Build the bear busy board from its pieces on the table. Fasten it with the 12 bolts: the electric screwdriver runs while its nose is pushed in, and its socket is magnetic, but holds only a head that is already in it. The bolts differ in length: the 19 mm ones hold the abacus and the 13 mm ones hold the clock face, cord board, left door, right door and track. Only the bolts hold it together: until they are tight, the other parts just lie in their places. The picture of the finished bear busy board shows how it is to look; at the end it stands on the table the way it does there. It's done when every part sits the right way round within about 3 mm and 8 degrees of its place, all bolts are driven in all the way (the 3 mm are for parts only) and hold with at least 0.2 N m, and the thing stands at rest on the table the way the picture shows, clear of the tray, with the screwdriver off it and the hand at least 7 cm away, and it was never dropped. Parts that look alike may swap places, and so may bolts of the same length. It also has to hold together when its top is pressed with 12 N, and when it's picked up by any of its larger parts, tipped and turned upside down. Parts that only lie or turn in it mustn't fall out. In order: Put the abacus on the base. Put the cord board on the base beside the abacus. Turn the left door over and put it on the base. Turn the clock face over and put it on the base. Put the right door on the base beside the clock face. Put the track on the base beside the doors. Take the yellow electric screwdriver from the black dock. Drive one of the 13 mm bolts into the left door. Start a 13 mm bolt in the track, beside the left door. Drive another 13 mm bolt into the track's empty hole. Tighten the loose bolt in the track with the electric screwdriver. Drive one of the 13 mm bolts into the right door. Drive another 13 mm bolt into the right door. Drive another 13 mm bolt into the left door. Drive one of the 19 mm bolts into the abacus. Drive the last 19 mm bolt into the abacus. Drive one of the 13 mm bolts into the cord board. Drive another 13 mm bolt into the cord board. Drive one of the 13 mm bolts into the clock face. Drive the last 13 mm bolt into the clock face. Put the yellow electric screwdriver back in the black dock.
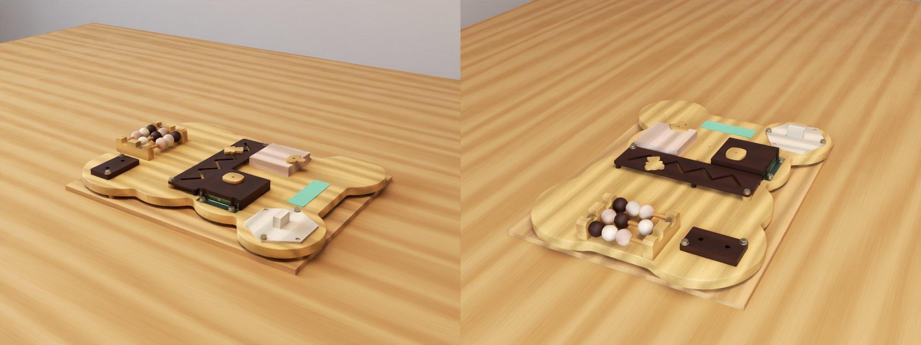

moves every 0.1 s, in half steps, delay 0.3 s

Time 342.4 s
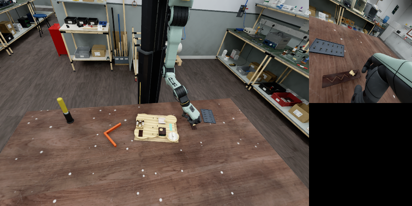C542 R581697416503600508585502448028t522523628i522589630m507553590r486548580e540652507

R511504503504464498500
R511502503504464498500
R512502505505464497500
R512502505504466495500
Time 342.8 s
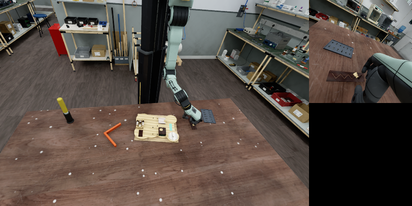C542 R583698417501599511596502473028t522523629i522589630m507553590r486548580e541652498

R509504504503468496500
R508504502502470499500
R508502502502478499500
R505500504502486499500
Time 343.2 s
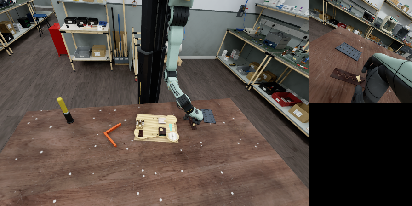C542 R586699418500599514600500500028t522523629i522589630m507553590r486548580e543650489

R501500502502492499500
hold
hold
hold
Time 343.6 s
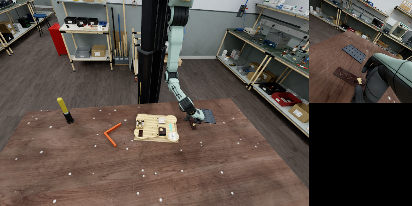C542 R587699419499599514599499513028t522523629i522589630m507553590r486548580e544650485

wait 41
R502504504
R507514512
R510524522
R510532526500498500500
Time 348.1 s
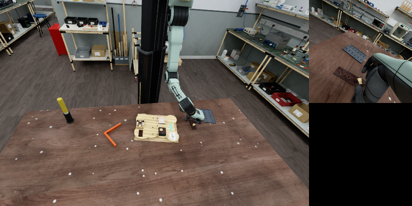C542 R587699419499599515599499513028t522523629i522589630m507553590r486548580e544650486

R511534524
R506532515
R500528504
R500522500
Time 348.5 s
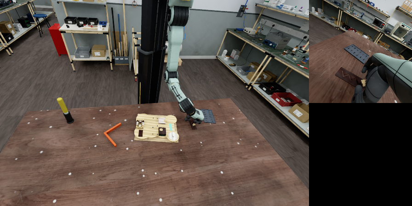C542 R589705424499599515599499514028t522523629i522589630m507553590r486548580e543651490

R502514499
hold
hold
hold
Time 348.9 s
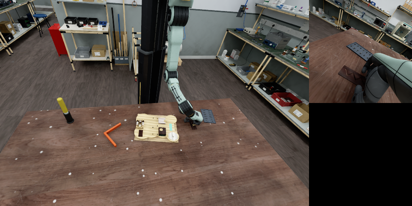C542 R589711425499599515599499514028t522523629i522589630m507553590r486548580e543651490

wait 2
Rt500499500
R500498500
hold
R498498501
hold
Rt500501500
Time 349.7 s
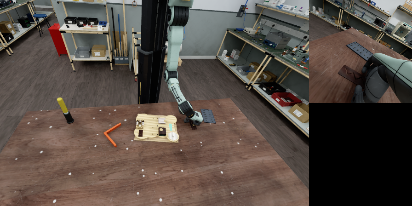C542 R589711425499599515599499514029t522523629i522589630m507553590r486548580e543651490

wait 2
Rt500499500
Rt500503500i500497500
Rt500504500i500495500
hold
Rt500504500i500496500
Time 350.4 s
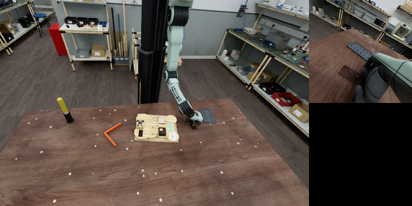C542 R589711425499599515599499514029t522523629i522589630m507553590r486548580e543651491

Ri500496500
Rt500503500i500496500
Rt500503500i500496500
Rt500499500i500499500
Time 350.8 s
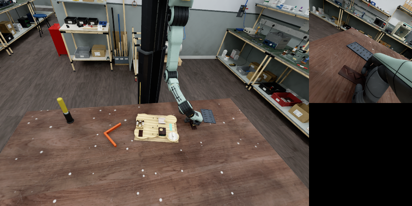C542 R589711425499599515599499514021t522528629i523583630m507553590r486548580e543651491

Rt500501499i500498499m500500498r500500498
Ri501497499m501500496r500500496
Rt501503499i501496499
Rm500500496r500500496
Rt500503499m500500496r500500497
Rm500500496r500500497
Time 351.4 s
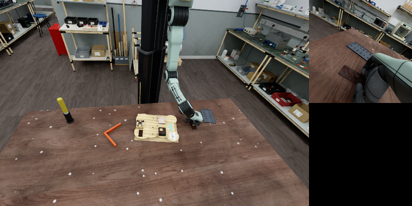C542 R589711425499599515599499514019t522529629i523581630m508553587r487548577e543651491

Rm500500496r500501497
Rm500500497
Rr500501498
Rr500501499
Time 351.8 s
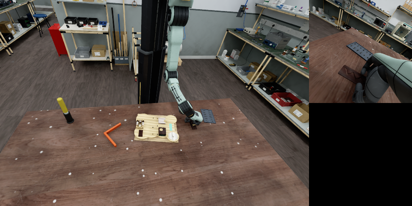C542 R589711425499599515599499514018t522529629i523581631m508553582r487548573e543651491

hold
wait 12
R500492500
R500478500
R502460499
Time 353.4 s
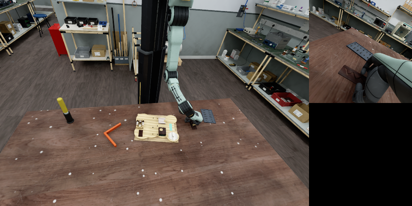C542 R589711425499599515599499514018t522530629i523582631m508553580r486550570e543651491

R501444497
R494444497500508500500
R481454494501520502500
R474466494503530501500
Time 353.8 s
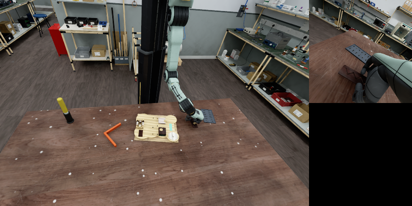C542 R589702424499599514599499514018t522530629i523582631m508553580r486550570e543651491

R471478493503534501500
R470484491503536501500
R471484493503536501500
R468482492501536502500
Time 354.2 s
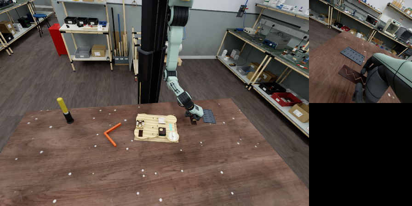C542 R584694423502599515600500493018t522530629i523582631m508553580r486550570e542651495

R468484492502536504500
R468484492502536504500
R469484490501536502500
R469484490501536502500
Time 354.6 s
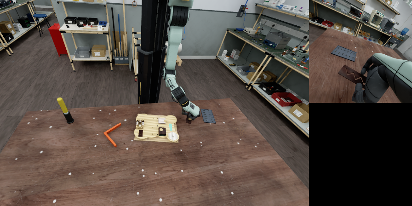C542 R577690421505599516594501465018t522530629i523582631m508553580r486550570e540652501

R468484492501536502500
R469484494501536502500
R469484494501536502500
R468484492502536504500
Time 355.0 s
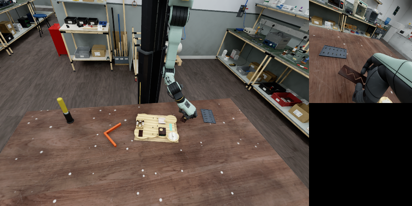C542 R570686419509598515580502440018t522530629i523582631m508553580r486550570e540652507

R470484491502536504500
R471484493501536502500
R471484493501536502500
R470484491503536501500
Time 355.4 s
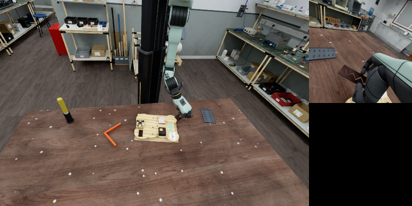C542 R564683418512598514560504420018t522530629i523582631m508553580r486550570e540652512

R469482490501536502500
R470484491502536504500
R470484491502536504500
R470484491501536502500
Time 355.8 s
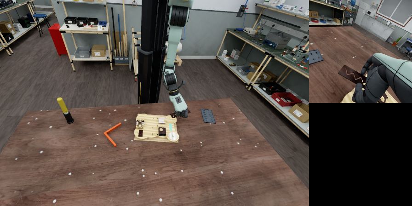C542 R557679416515598511535505406018t522530629i523582631m508553580r486550570e541652515

R470484491501536502500
R470484491501536502500
R471488493501534502500
R471496493502536504500
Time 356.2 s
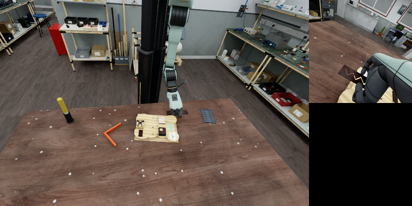C542 R550675414517598507507506400018t522530629i523582631m508553580r486550570e541652517

R474504494502536504500
R475512496499536503500
R474516498497536504500
R476518497499536503500
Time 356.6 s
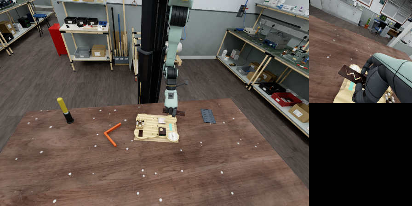C542 R544674412518598504479508403018t522530629i523582631m508553580r486550570e541652517

R477520496499536503500
R476522497499536503500
R475522496499536503500
R477520495497536504500
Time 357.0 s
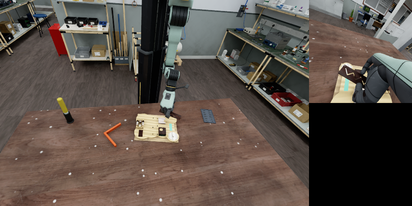C542 R538678411516599498452506412018t522530629i523582631m508553580r486550570e540651520

R477520496497536504500
R477520496500536504500
R477518495500536504500
R477516495499536503500
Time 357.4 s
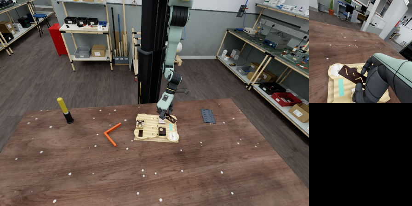C542 R532682410514599492429504429018t522530629i523582631m508553580r486550570e540651520

R477518495499536503500
R475518496499536503500
R475518496499536503500
R474518494499536503500
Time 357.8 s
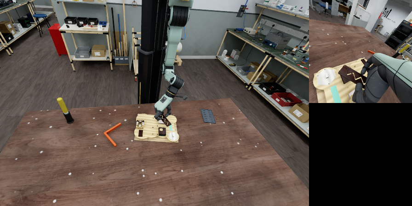C542 R527687409509599489412502452018t522530629i523582631m508553580r486550570e539652516

R477520495499536503500
R478518494499536503500
R479516495499534503500
R482520496501528502500
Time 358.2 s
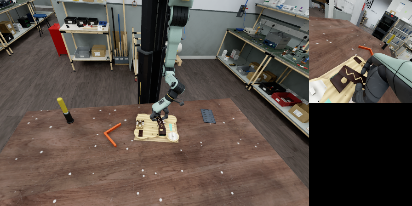C542 R521691407504599485402501478018t522530629i523582631m508553580r486550570e540652510

R487530498501520502500
R495534498
R498534501500502500500
R499524503
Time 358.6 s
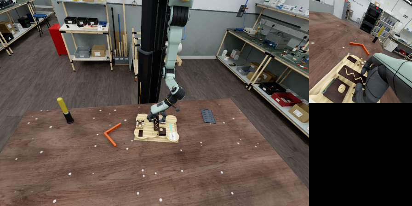C542 R517696406500599485400500500018t522530629i523582631m508553580r486550570e540652504

R500510500
R500502500
hold
hold
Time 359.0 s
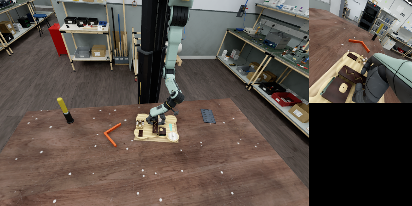C542 R516701406499599485400500501018t522530629i523582631m508553580r486550570e540652504

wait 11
R500504500
R500512500499500503500
R501516502
R503512501
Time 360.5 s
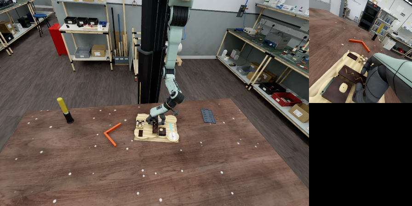C542 R516702406499599485400500501018t522530629i523582631m508553580r486550570e540652504

R502508499
R500502500498500501500
hold
hold
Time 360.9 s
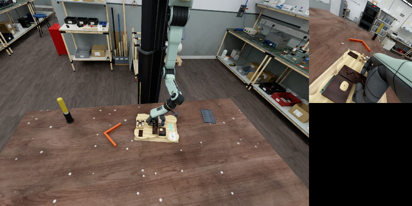C542 R517705406498599485400498501018t522530629i523582631m508553580r486550570e540652505

R500500500
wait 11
Rt500501499i500498499
Rt500499500i500501500
hold
Ri500501500
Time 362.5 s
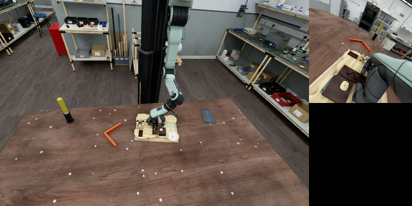C542 R516705406498599484400498501018t522530629i523582631m508553580r486550570e540652505

Rt500497500i499504500m500500503r500499503
Rt500495500i499506500m500499506r500499506
Rt500496500m500500507r500499506
Rm500500506r500499505
Rr500499504
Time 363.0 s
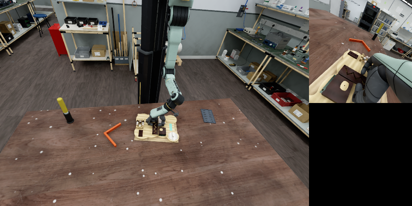C542 R516705406498599484400498501022t522527629i523585631m508553581r487550572e540652505

Rm500500502
Rm500500501
Rm500500501
hold
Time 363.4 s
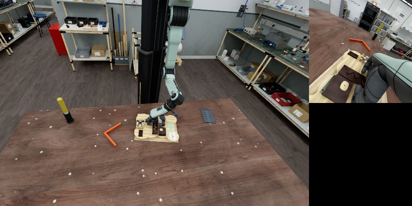C542 R516705406498599484400498501027t522524629i522588631m508552588r487548579e540652505

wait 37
R500492500
R500480500
R500466500
R500454500
R500454500
